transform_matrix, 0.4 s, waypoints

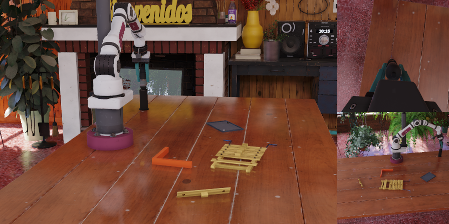R -21 578 149, -1 31 -95, 100 4 0, 33. Camera 556 -1611 514, -20 95 -23, 98 20 -1
matrix: -0.040 0.999 -0.014 -0.021 0.950 0.042 0.310 0.578 0.311 -0.001 -0.951 0.149; gripper: 0.033

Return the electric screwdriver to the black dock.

matrix: -0.039 0.999 -0.014 -0.021 0.950 0.042 0.309 0.577 0.309 -0.001 -0.951 0.145; gripper: 0.000
